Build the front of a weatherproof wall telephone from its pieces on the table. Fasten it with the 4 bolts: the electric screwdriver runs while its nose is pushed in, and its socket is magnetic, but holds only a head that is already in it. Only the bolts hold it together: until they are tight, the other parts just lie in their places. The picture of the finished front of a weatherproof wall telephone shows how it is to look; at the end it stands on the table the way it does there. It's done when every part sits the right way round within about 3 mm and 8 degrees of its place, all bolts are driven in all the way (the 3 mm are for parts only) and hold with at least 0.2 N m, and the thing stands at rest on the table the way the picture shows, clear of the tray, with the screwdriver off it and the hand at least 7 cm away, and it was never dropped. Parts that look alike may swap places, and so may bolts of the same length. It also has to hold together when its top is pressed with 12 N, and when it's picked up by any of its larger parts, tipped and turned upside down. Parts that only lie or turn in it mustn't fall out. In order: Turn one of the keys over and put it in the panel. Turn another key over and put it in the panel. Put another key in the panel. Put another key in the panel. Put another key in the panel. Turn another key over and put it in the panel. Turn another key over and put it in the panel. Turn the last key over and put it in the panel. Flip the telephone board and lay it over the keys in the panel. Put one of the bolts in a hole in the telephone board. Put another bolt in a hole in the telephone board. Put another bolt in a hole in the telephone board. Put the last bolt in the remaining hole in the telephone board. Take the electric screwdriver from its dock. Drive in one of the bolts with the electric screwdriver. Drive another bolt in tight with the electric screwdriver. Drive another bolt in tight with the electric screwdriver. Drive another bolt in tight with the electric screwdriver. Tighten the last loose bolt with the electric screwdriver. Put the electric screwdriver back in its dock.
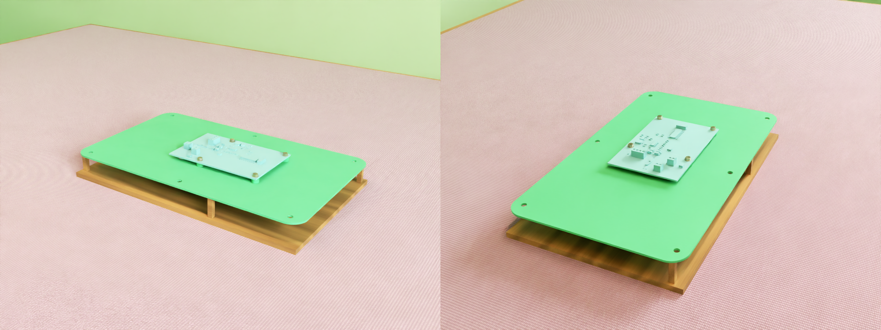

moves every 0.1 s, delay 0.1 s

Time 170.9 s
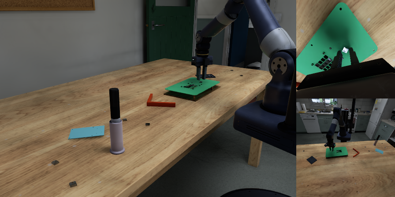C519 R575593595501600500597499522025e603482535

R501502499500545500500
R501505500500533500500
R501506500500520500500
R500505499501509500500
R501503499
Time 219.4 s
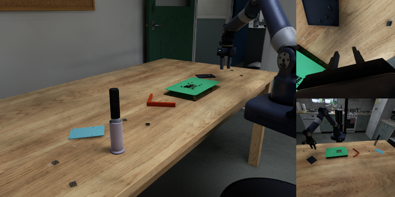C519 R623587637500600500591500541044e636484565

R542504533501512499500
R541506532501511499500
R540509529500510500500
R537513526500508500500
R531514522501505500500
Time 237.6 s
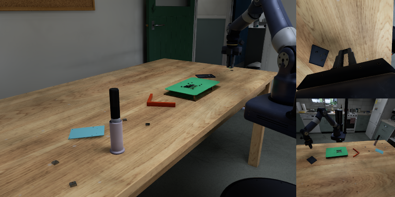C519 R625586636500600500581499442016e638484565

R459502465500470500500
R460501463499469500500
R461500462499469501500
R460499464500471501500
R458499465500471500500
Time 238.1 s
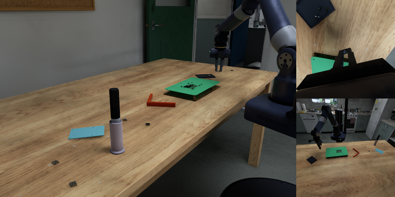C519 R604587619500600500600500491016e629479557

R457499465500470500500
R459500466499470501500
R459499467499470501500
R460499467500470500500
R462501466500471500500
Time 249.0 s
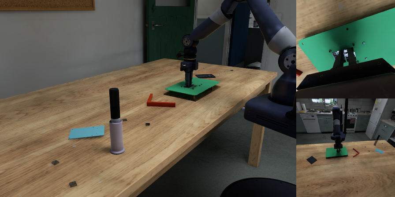C519 R555596580500600500562500578016e603480541

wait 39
R502500500
hold
hold
hold
hold
R501500500
hold
hold
hold
hold
hold
hold
hold
hold
hold
hold
hold
hold
hold
hold
hold
hold
hold
hold
hold
hold
hold
hold
hold
hold
hold
hold
hold
hold
hold
hold
hold
hold
hold
hold
hold
hold
R501500500500500500505
hold
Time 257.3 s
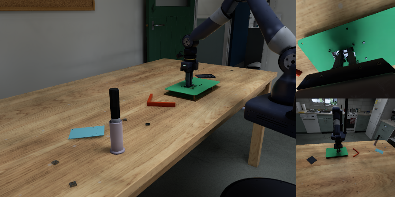C519 R555596580500600500562500578018e603480541

R501499500
hold
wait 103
R501498500
R502497500
R502493500
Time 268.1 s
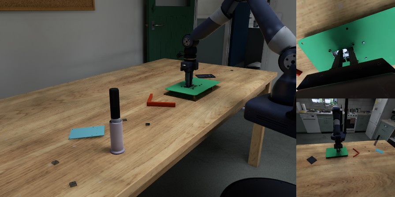C519 R555596580500600500562500578021e603480540

R501488500
R500483500
R501480499
R502482499
R501485499
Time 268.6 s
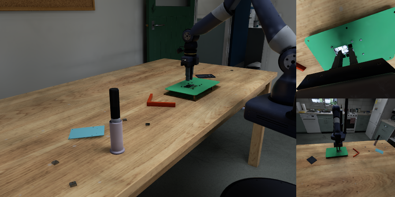C519 R555588580500600500562500578021e606477538

R501491499
hold
R501498500
hold
hold
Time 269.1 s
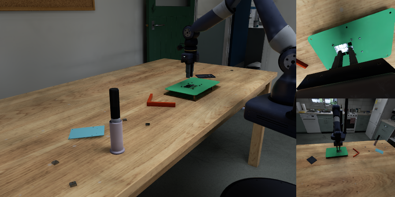C519 R556585580500600500562500578021e608476537

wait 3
B502495500
B505483500
B510470500
B514458500
B516450501
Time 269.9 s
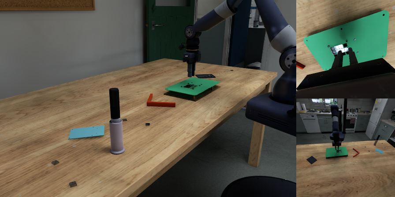C519 R560585585501600500562500578021e612476543

B517445501
B518444500
R500500500 B518446500
B516452501
B513461500
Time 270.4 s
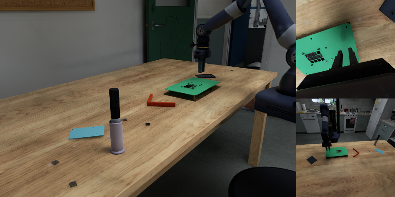C519 R581585612500600500562500578021e634476570

B509473500
B504487500
hold
hold
hold
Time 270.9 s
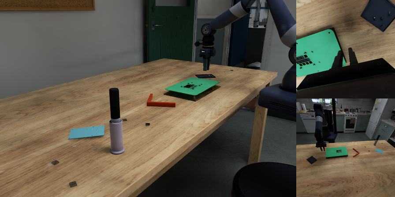C519 R587585620500600500562500578021e639476576

hold
hold
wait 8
R501499500500500500523
R504499503500503500500
R508498508500506500500
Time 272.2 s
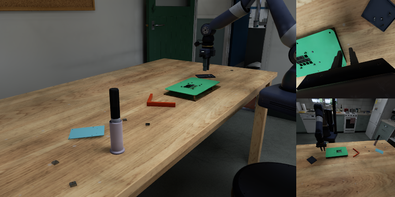C519 R587585620501600500563500577032e639476577

R515497516500512500500
R521498523500519501500
R527499531500526501500
R531500536500531500500
R533501539500534499500
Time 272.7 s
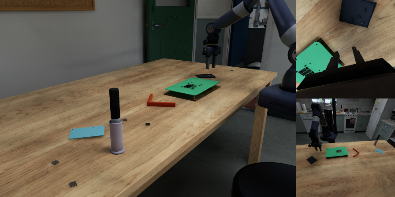C519 R600585634500600500589500546044e645476583

R533502540500535499500
R532503541501535500500
R531502541501535500500
R531502541500536500500
R531502541500535500500
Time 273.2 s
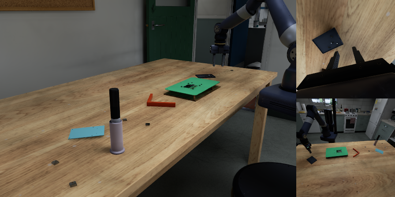C519 R616586654500600500599500487044e650479592

R533503541501535500500
R533503540501535500500
R532503541500535500500
R530503542500535499500
R531504541501534499500
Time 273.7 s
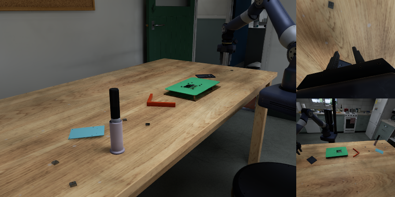C519 R634588676500600499570500428044e658488605

R532505537501531500500
R531509534501525500500
R527515531501518500500
R521517526500511500500
R516516521500505500500
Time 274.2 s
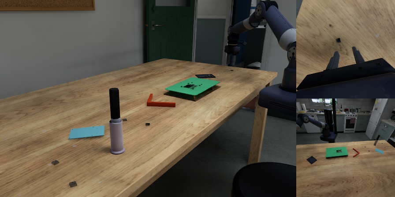C519 R651595697500600499527499404044e666504620

R511513515
R508510510501500500500
R504505505
hold
hold
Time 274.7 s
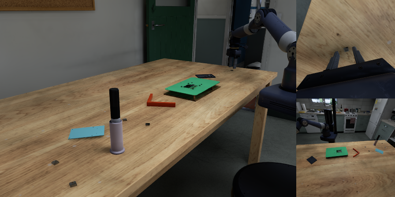C519 R655600702500600500526500403044e667511623

hold
hold
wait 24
R500499499500498500481
R500500499500491500500
R500500499500480500500
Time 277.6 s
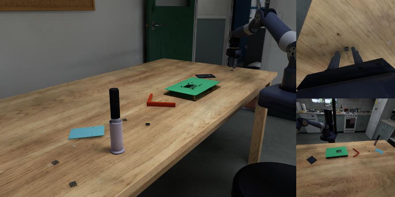C519 R654599701500600500529500404034e667511623

R500501498500467500500
R501501498500456500500
R501501498500450500500
R501501498500448500500
R500501498500447500500
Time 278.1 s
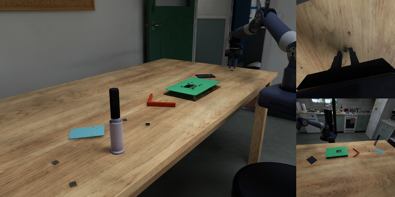C519 R654600701500600500586500449025e667511623

R500502498500450500500
R500504498500459500500
R500506498500470500500
R500506499500483500500
R500504499500494500500
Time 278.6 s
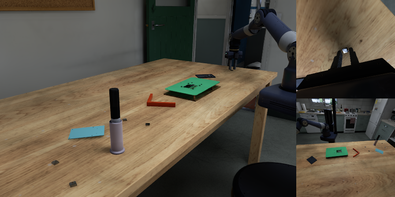C519 R654603700500600500597500524025e667512623

hold
R500500499
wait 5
R501500500
R501501500
R501502499
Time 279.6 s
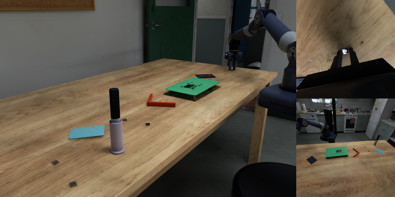C519 R654604700500600500597500524025e667512624

R500502499
R500502499
R500502499
hold
R500499499
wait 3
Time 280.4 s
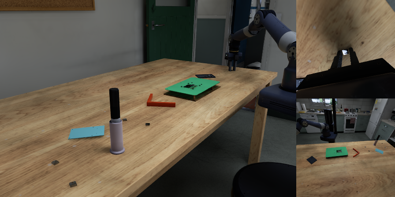C519 R654605700500600500597500524025e667513624

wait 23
R501499500
R501497500
R501496499
R501496499
hold
hold
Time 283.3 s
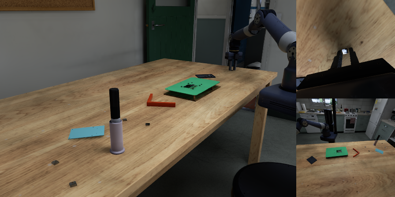C519 R655604700500600500597500524025e667512624

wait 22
R500499499500499500497
R500500499500499500496
R500500499500500500508
R501499500500500500497
hold
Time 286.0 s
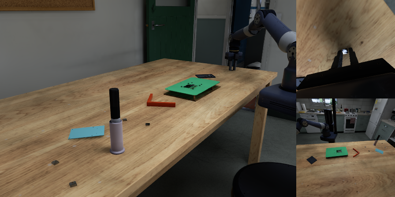C519 R655604701500600500597500525018e667512624

R500499499501500500497
hold
R500499499500500500497
hold
hold
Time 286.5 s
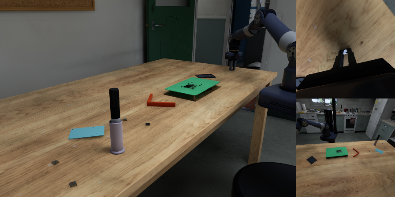C519 R655604700501600500597499525016e667512624

R501499499500500501496
R500499499500500501508
hold
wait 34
R501498499
R500496499
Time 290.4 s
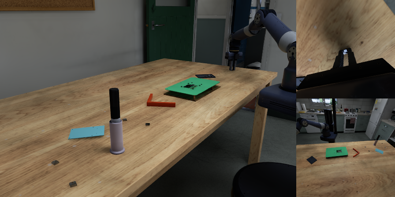C519 R655604700500600500597500525016e668512624

R499491497500499499500
R497483494500496499500
R493474489500491500500
R489468483500486500500
R484467477500481500500
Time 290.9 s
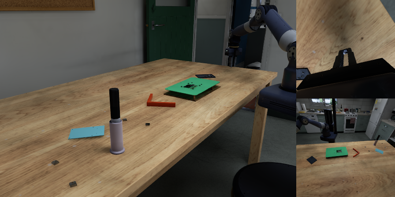C519 R651594696500600500593499538016e666503619

R480471471500476500500
R477479465500471500500
R474489460499466500500
R471495457499463500500
R470497457499463500500
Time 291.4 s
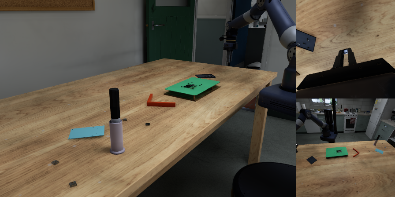C519 R639584679501600500563500578016e662490608

R469498456500462501500
R467500456500461501500
R467501456500461500500
R469501457500462500500
R471501457499462500500
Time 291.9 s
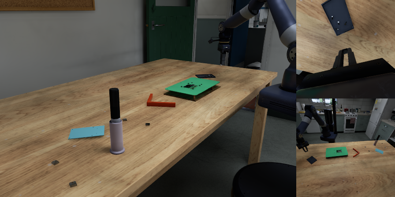C519 R619585654500600501487499599016e653479592

R469500455499461500500
R467501454500461500500
R467501455500462500500
R468501456499462501500
R469501456499461501500
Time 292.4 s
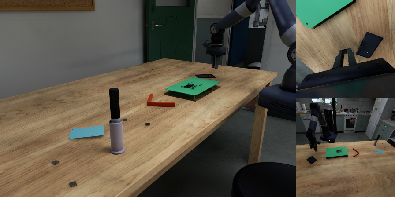C519 R601585630500600500424500564016e645475581

R470500456499461500500
R470499457500462500500
R469500456500462501500
R470501455499462501500
R470501455499462500500
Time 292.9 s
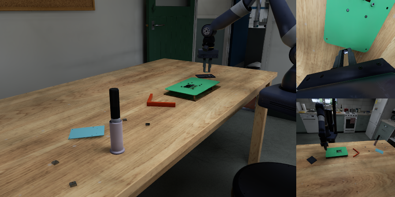C519 R583586606500600500400500495016e637474570

R469501455500462500500
R468501454500462501500
R469503454499464501500
R470505456499468500500
R472507460499475500500
